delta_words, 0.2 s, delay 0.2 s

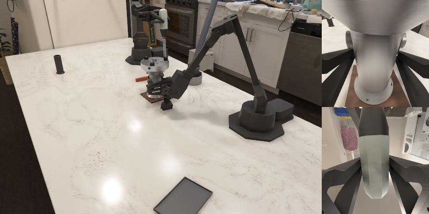R 19 209 1122, 68 11 -72, 72 3 69, 34. L -27 483 1095, -41 14 90, 91 1 41, 60. Camera 565, 0 49 87, 100 0 0

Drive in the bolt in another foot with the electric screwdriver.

R left 2 near 1 tipaway 1 cw 1 close 4 L right 0 close 4
